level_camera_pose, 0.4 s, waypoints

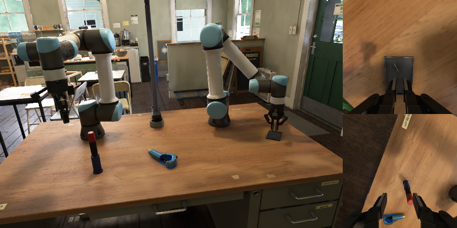R -441 329 866, 0 100 0, -53 0 85, 54. L 578 596 1246, 1 100 -1, -88 1 48, 12. Camera 659, -2 37 93, 100 4 0
R390582466500600500447500585054 L645649561501600499412501548012

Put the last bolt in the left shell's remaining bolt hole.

L645651559501600501400501503011
